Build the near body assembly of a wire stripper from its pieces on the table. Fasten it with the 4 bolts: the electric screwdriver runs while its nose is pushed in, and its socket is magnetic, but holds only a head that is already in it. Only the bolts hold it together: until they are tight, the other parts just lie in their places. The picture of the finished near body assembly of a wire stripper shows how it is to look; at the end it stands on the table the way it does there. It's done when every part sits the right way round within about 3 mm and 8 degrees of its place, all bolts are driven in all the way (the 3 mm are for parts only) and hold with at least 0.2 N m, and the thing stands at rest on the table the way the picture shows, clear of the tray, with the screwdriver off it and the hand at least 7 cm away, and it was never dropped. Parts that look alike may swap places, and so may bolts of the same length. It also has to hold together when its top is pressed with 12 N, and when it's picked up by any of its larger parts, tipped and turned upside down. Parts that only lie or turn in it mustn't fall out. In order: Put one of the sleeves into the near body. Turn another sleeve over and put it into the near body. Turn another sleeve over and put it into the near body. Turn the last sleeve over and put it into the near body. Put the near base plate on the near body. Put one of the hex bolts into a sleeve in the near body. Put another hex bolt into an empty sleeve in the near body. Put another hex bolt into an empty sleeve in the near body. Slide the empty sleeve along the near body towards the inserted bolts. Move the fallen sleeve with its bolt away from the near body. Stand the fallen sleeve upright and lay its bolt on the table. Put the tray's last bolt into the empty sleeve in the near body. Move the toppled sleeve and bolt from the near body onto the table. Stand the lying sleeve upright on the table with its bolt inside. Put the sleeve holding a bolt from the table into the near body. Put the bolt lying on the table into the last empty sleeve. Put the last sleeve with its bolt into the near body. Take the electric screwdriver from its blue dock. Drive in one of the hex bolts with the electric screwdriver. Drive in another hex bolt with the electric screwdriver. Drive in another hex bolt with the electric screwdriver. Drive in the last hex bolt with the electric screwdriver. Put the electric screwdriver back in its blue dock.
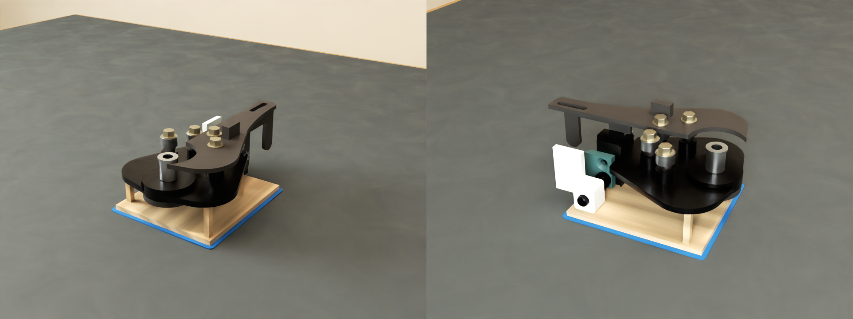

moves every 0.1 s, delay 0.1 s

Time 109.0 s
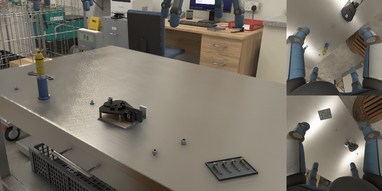C522 R536527451500600500424500564195t500390679i609500679m500609679r391500679e478484369 L433527523500600499576500435195t500610679i610500679m500390679r390500679e369491448

R499499499 L499499499
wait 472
B502501500
B508505500
B517510500
B525514501
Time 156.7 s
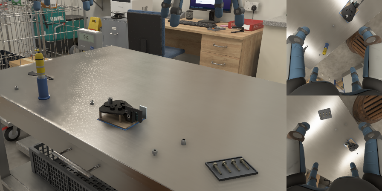C522 R537527453500600500424500564195t500390679i609500679m500609679r391500679e479484373 L434527525500600500576500435195t500610679i610500679m500390679r390500679e370491452

B532518501
B536521501
B538522501
B538521501
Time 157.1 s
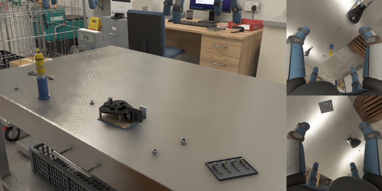C522 R540528471500600500423500564195t500390679i609500679m500609679r391500679e482484391 L437528543500600499577500436195t500610679i610500679m500390679r390500679e373491469

B537520501
B532518501
B526515500
B518511500
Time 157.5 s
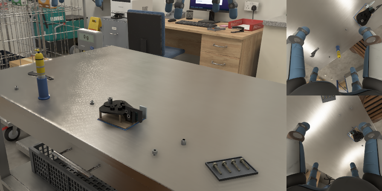C522 R542527489500600499423500564195t500390679i609500679m500609679r391500679e485485407 L439528560500600499577499436195t500610679i610500679m500390679r390500679e375491485

B510506500
hold
hold
hold
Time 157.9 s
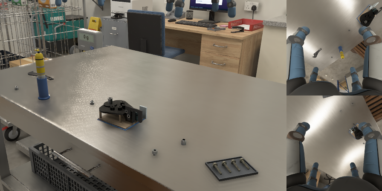C522 R543527493500600499423500564195t500390679i609500679m500609679r391500679e485485409 L440527564500600499577499436195t500610679i610500679m500390679r390500679e376491488

hold
hold
hold
hold
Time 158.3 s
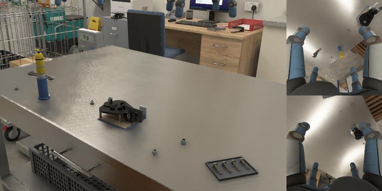C522 R543527492500600500423500564195t500390679i609500679m500609679r391500679e485484410 L440527564500600499577500436195t500610679i610500679m500390679r390500679e376491488

hold
hold
hold
hold
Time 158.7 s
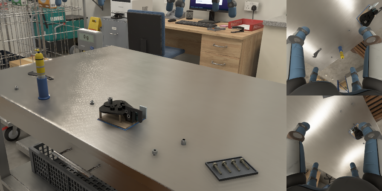C522 R543527493500600500423500564195t500390679i609500679m500609679r391500679e485484410 L440527564500600499577500436195t500610679i610500679m500390679r390500679e376491488

hold
hold
R499499500
hold
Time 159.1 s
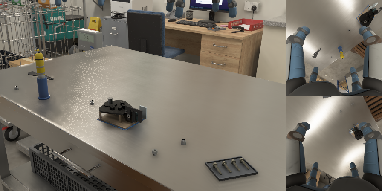C522 R543527493500600500423500564195t500390679i609500679m500609679r391500679e485484410 L440527564500600499577500436195t500610679i610500679m500390679r390500679e376491488

hold
L499498499
L501497500500502499500
L503496501501504498500
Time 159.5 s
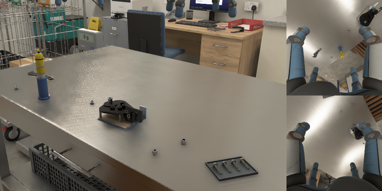C522 R543527492500600500423500564195t500390679i609500679m500609679r391500679e485484410 L440527564501600499576499435195t500610679i610500679m500390679r390500679e376491488

L504495501501505498500
L505493501501506498500e501497507
L506491502501507497500
L507490503502509496500e499497509
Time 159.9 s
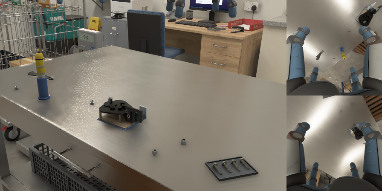C522 R543527493500600500423500564195t500390679i609500679m500609679r391500679e485484410 L443524565504600501570498428195t500610679i610500679m500390679r390500679e376490490

L509489502502510496500
L509487502502511496500e499497510
L511486502503513495500
L511485502503514495500e498497511
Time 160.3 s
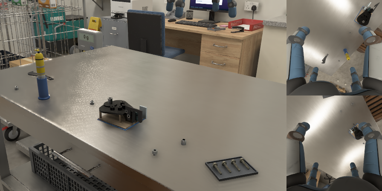C522 R543527493500600500423500564195t500390679i609500679m500609679r391500679e485484410 L448519566511599504556497417195t500610679i610500679m500390679r390500679e375490493

L511484501503515494500
L511483501504516494500e496496513
L512482500504518494500e494495515
L511482500505519495500e494495515
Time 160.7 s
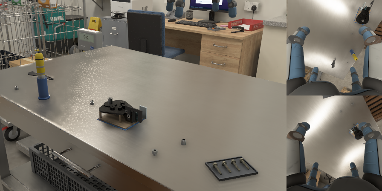C522 R543527493500600500423500564195t500390679i609500679m500609679r391500679e485484410 L454512567520598506533499406195t500610679i610500679m500390679r390500679e372488497

L511482498505519495500e494496514
L510482498505519495500e494495515
L507482499505519495500e492495516
L505482499505518495500e491494516
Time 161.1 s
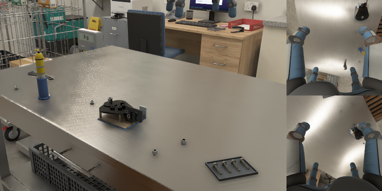C522 R543527493500600500423500564195t500390679i609500679m500609679r391500679e485484410 L459504567528596507504506400195t500610679i610500679m500390679r390500679e369487503

L502483501505516496500e490494517
L499484503505515497500e489493519
L495485506505513498500e487492520
L492486509505511499500e486491520
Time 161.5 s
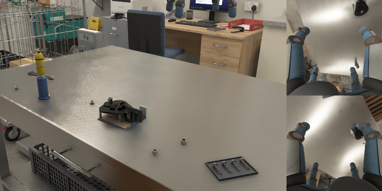C522 R543527493500600500423500564195t500390679i609500679m500609679r391500679e485484410 L459497569534594508481515403195t500610679i610500679m500390679r390500679e363485510

L488487511505510499500e485490520
L485488512504509500500e483490521
L482489513504507501500e481489522
L479491514504506502500e480489521
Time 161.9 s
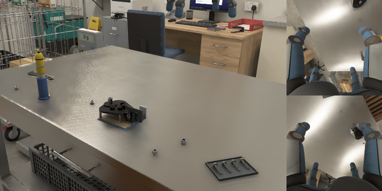C522 R543527493500600500423500564195t500390679i609500679m500609679r391500679e485484410 L453492574534593511468522408195t500610679i610500679m500390679r390500679e355481517

L477493514504505503500e478488519
L475495513503505503500e477487518
L473496512502505503500e476488517
L472498512502505504500e475488517
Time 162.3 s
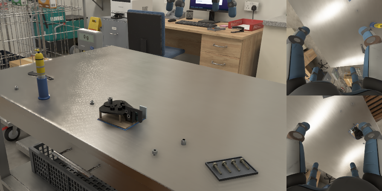C522 R543527493500600500423500564195t500390679i609500679m500609679r391500679e485484410 L442490581531594513460526412195t500610679i610500679m500390679r390500679e344477524

L471500510502505505500e474487515
L469502509502505505500e473487513
L468504507501504505500e472488511
L467505506500504505500e473488510
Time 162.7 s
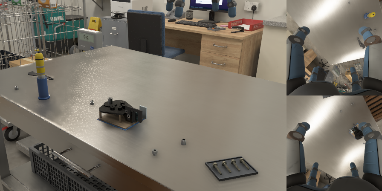C522 R543527493500600500423500564195t500390679i609500679m500609679r391500679e485484410 L429492585525596514452525416195t500610679i610500679m500390679r390500679e331473528

L467506504500504505500e473487508
L466507503499504506500e473487507
L466508501499503506500e474487506
L466509500499503505500e474489504
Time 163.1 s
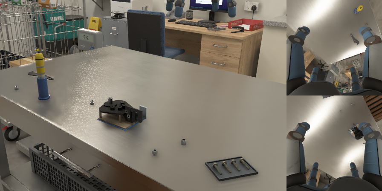C522 R543527493500600500423500564195t500390679i609500679m500609679r391500679e485484410 L414495586519597513445521419195t500610679i610500679m500390679r390500679e317468529

L466509499498503505500e475489502
L467509497497503505500e477489502
L468509496498502505500e478489501
L469509495498502505500e480490500
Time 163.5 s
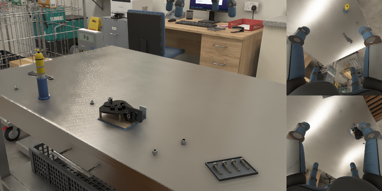C522 R543527493500600500423500564195t500390679i609500679m500609679r391500679e485484410 L399500586512599510441515421195t500610679i610500679m500390679r390500679e305464528

L471508495497502505500e481490500
L473509493497502505500e483491499
L474509493497501504500e484492498
L475507493497501503500e485492498
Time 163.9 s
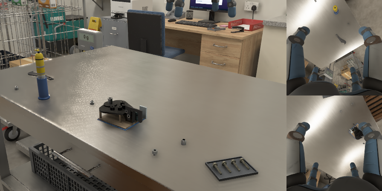C522 R543527493500600500423500564195t500390679i609500679m500609679r391500679e485484410 L386504583506600506438508422195t500610679i610500679m500390679r390500679e296461526

L477506493497501503500
L480506493498501503500e489493499
L483505493498501503500
L485504494498501503500e493494500
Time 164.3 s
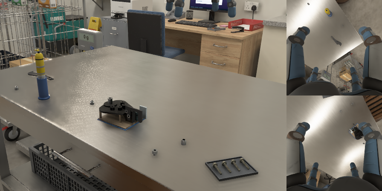C522 R543527493500600500423500564195t500390679i609500679m500609679r391500679e485484410 L377507581502600502436503423195t500610679i610500679m500390679r390500679e290459523

L488504494498500502500
L490503495e495496501
L493501496499500501500
L496499497
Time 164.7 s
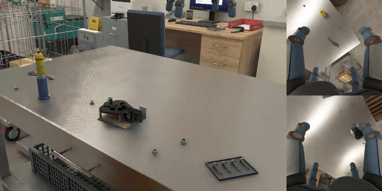C522 R543527493500600500423500564195t500390679i609500679m500609679r391500679e485484410 L372509579500600500436500423195t500610679i610500679m500390679r390500679e286458522

hold
L500500498
hold
L500499498
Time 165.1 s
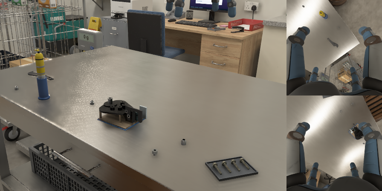C522 R543527493500600500423500564195t500390679i609500679m500609679r391500679e485484410 L372509579500600500436500423195t500610679i610500679m500390679r390500679e286458522

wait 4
R501499496500501500500
R502499495500502499500
R503499494500503499500e505498496
R503498493500504499500
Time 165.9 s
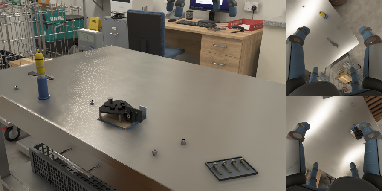C522 R543527492501600499424501566195t500390679i609500679m500609679r391500679e486484409 L372509579500600500436500423195t500610679i610500679m500390679r390500679e286458522

R504498491500505499500e505499494
R503499490500506499500e506499492
R504498489501506498500e506499491
R503498488501506498500e506500490
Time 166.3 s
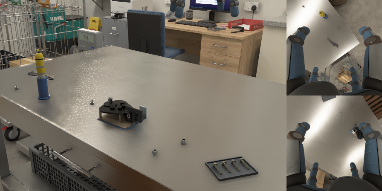C522 R545526489503600499430503572195t500390679i609500679m500609679r391500679e487485404 L372509579500600500436500423195t500610679i610500679m500390679r390500679e286457522

R503499487500507499500e506500490
R503499486500508499500e507499489
R503499486500509499500e506499487
R502500485500509499500e505500487
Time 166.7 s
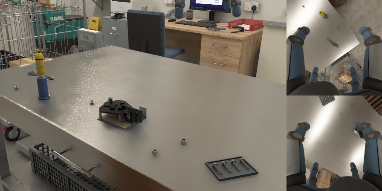C522 R547526483505600499439504579195t500390679i609500679m500609679r391500679e489486399 L372509579500600500436500423195t500610679i610500679m500390679r390500679e286457522

R500501484500509499500e505500485
R499501483500510499500e504500484
R498501483500510499500e503501484
R496503483501510499500e503501483
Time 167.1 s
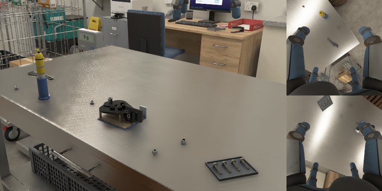C522 R547527477508600499452505587195t500390679i609500679m500609679r391500679e489487391 L372509579500600500436500423195t500610679i610500679m500390679r390500679e286457522

R495504482501510500500e502501482
R494504482500510500500e502500483
R492504483500510500500e501500483
R491504483501511501500e500500483
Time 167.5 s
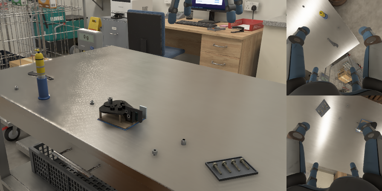C522 R545528470509600498466505594195t500390679i609500679m500609679r391500679e489488383 L372509579500600500436500423195t500610679i610500679m500390679r390500679e286457522

R490505483501511501500e500501484
R489506484500510501500e500501484
R487506485500509502500e499500485
R486505486501509502500e498500485
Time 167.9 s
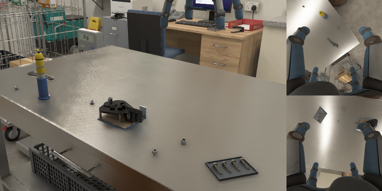C522 R540531463508600498482503598195t500390679i609500679m500609679r391500679e487489375 L372509579500600500436500423195t500610679i610500679m500390679r390500679e286457522

R486505486501509502500e498500486
R486505486500509502500e498500487
R486504488500509502500e498500488
R485504489500508502500e497501489
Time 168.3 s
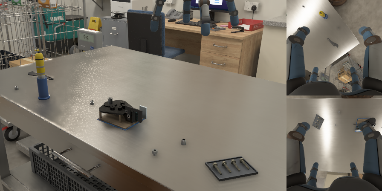C522 R534533458506600498496502600195t500390679i609500679m500609679r391500679e484490368 L372509579500600500436500423195t500610679i610500679m500390679r390500679e286457522

R486504490501507502500e497501490
R487504491501507502500e497500491
R487503492500506502500e497500493
R488502492500505502500e498500494
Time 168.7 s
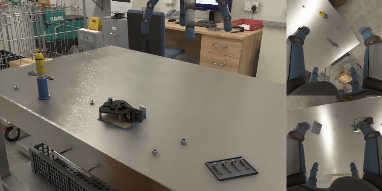C522 R528535454504600499507501600195t500390679i609500679m500609679r391500679e481491363 L372509579500600500436500423195t500610679i610500679m500390679r390500679e286457522

R489502493500505502500e498500495
R491502494500504502500e498500496
R492502496501503502500e499500497
R494501496501503502500
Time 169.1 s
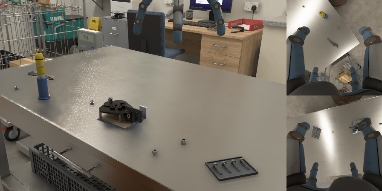C522 R523536452502600499514500599195t500390679i609500679m500609679r391500679e479491360 L372509579500600500436500423195t500610679i610500679m500390679r390500679e286457522

R495500496500502501500
Re502499500
hold
hold
